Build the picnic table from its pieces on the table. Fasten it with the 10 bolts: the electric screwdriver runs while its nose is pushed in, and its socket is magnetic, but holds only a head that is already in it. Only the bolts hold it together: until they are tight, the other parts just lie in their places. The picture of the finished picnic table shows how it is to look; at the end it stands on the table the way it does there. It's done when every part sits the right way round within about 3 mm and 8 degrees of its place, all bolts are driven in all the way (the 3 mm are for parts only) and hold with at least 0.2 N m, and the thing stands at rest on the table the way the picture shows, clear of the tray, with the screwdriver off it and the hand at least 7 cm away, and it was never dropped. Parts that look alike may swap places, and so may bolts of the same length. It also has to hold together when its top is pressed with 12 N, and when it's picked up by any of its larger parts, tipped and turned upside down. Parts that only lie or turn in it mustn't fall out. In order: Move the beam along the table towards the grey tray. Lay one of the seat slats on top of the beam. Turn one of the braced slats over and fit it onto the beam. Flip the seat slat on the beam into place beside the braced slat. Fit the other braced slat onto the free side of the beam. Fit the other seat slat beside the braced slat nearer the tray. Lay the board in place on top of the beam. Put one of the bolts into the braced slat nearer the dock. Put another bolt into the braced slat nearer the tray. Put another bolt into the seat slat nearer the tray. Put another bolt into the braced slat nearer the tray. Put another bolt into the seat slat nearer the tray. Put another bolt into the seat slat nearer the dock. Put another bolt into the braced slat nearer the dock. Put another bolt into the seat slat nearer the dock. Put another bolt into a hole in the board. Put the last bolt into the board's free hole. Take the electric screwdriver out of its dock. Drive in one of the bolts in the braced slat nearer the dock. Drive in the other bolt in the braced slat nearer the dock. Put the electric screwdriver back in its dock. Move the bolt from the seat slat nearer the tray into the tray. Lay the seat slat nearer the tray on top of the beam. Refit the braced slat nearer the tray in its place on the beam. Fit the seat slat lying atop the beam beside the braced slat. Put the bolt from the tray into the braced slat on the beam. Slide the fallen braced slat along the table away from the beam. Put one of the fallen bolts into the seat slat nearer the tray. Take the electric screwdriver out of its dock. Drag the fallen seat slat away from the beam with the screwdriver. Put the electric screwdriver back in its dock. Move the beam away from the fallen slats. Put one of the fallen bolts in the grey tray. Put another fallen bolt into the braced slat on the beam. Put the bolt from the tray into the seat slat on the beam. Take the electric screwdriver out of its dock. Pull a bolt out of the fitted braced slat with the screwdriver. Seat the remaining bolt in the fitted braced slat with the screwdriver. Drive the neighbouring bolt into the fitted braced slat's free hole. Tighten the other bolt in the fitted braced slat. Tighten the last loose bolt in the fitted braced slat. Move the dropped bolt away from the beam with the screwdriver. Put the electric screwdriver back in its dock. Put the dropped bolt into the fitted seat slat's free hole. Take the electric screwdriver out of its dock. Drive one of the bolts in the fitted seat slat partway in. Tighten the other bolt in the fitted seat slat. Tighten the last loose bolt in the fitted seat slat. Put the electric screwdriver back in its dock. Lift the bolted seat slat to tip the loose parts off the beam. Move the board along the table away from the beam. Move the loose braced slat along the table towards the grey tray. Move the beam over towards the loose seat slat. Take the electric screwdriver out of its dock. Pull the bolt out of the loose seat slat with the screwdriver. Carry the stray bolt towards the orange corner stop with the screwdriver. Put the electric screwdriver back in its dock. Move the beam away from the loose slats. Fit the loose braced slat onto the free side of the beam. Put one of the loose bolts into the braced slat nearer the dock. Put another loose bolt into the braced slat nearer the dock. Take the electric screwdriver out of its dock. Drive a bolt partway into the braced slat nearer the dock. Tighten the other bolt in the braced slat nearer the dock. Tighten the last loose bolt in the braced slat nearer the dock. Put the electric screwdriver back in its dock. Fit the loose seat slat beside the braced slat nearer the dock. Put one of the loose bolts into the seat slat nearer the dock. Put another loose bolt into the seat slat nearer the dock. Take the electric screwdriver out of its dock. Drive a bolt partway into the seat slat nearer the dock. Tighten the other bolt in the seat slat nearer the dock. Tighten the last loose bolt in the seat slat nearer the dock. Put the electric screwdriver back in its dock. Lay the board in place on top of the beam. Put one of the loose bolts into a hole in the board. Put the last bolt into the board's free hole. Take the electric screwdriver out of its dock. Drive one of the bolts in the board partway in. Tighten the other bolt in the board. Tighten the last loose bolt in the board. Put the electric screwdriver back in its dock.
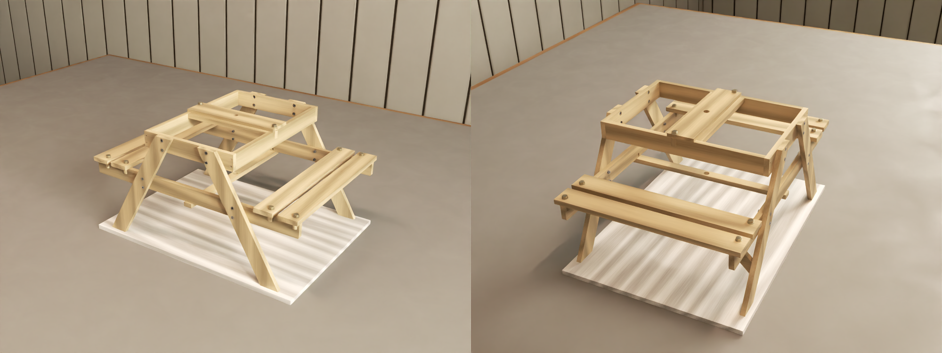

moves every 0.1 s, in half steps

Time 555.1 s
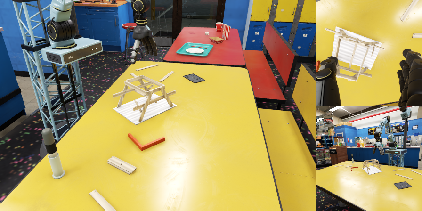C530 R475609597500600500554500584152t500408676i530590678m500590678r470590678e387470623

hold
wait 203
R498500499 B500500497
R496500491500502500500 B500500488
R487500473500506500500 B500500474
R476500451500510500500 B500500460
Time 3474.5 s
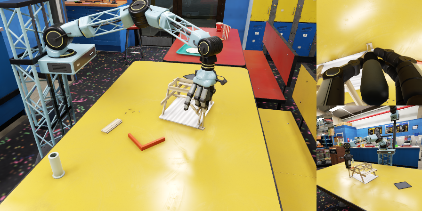C530 R553641514498600499427498432024t500478675i530518677m500526678r470595676e476550597

hold
hold
hold
hold
hold
hold
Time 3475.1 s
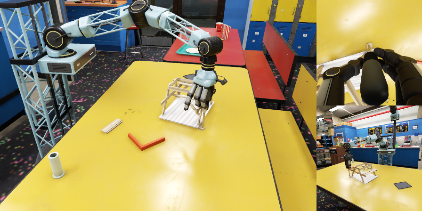C530 R553642514498600499427498432024t500478675i530518677m500526678r470595676e476550597

hold
hold
hold
R498498499
hold
R500498500
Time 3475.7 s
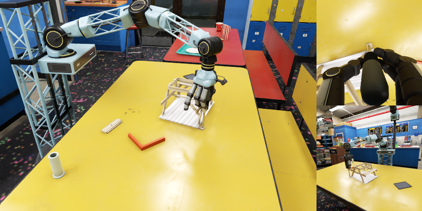C530 R553642514498600499427498432024t500478675i530518677m500526678r470595676e476550597

hold
hold
hold
hold
hold
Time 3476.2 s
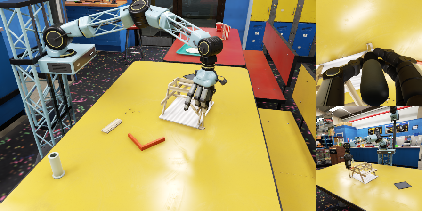C530 R553642514498600499427498432024t500478675i530518677m500526678r470595676e476550597

hold
hold
hold
hold
hold
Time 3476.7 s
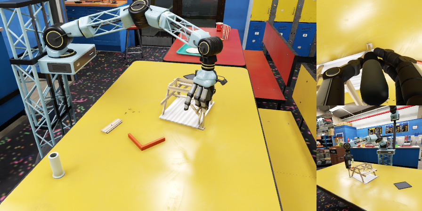C530 R553642514498600499427498432024t500478675i530518677m500526678r470595676e476550597

hold
hold
hold
hold
hold
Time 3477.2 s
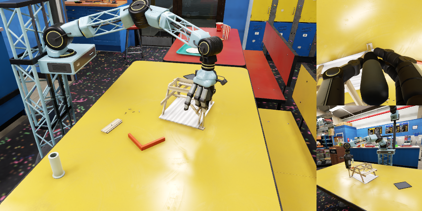C530 R553642514498600499427498432024t500478675i530518677m500526678r470595676e476550597

hold
hold
hold
hold
hold
hold
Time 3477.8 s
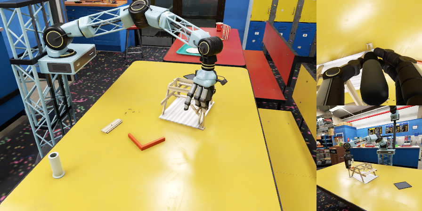C530 R553642514498600499427498432024t500478675i530518677m500526678r470595676e476550597

hold
hold
hold
hold
Ri500481492
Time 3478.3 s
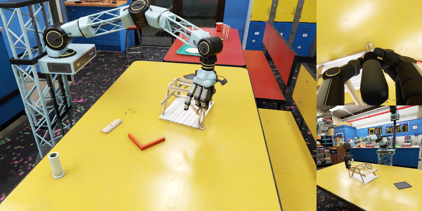C530 R553642514498600499427498432024t500478675i530518677m500526678r470595676e476550597

hold
hold
hold
hold
hold
hold
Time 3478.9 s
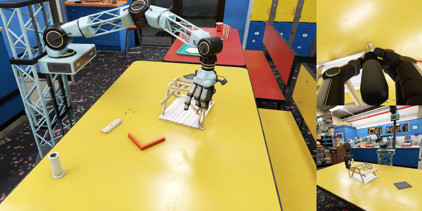C530 R553642514498600499427498432024t500478675i530518677m500526678r470595676e476550597

hold
hold
hold
hold
hold
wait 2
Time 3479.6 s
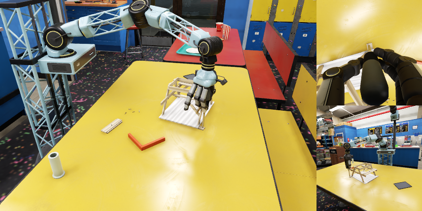C530 R553642514498600499427498432024t500478675i530518677m500526678r470595676e476550597

hold
R500498500500502500500
hold
hold
R497496501
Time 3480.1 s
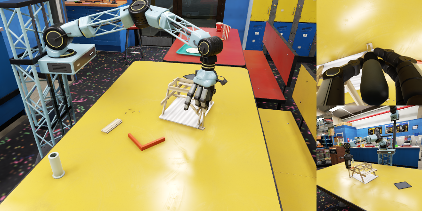C530 R554642514498600499426498432024t500478675i530518677m500526678r470595676e476551597

hold
R500494500m500479492
hold
R500494500
hold
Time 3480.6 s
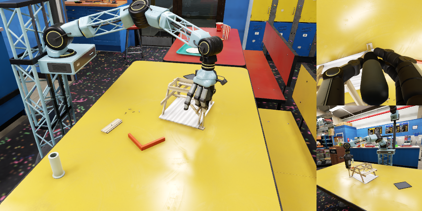C530 R553641514498600499426498432024t500478675i530518677m500526678r470595676e476550597

hold
hold
hold
hold
hold
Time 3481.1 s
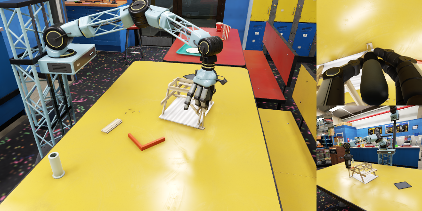C530 R553641514498600499426498432024t500478675i530518677m500526678r470595676e476550597

hold
hold
hold
hold
hold
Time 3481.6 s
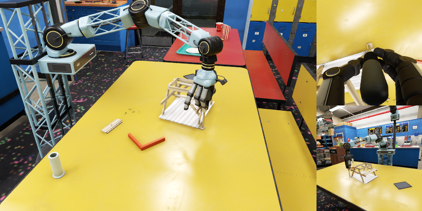C530 R553641514498600499426498432024t500478675i530518677m500526678r470595676e476550597

hold
hold
hold
hold
hold
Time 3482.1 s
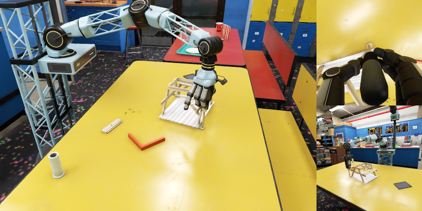C530 R553641514498600499426498432024t500478675i530518677m500526678r470595676e476550597

hold
hold
hold
hold
hold
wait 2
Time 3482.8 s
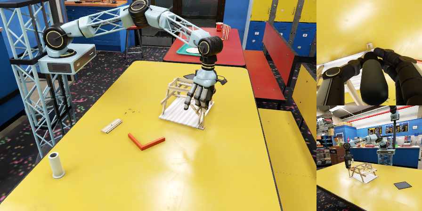C530 R553641514498600499426498432024t500478675i530518677m500526678r470595676e476550597

hold
hold
hold
hold
hold
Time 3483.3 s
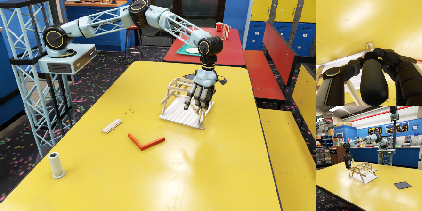C530 R553641514498600499426498432024t500478675i530518677m500526678r470595676e476550597

hold
hold
hold
hold
hold
hold
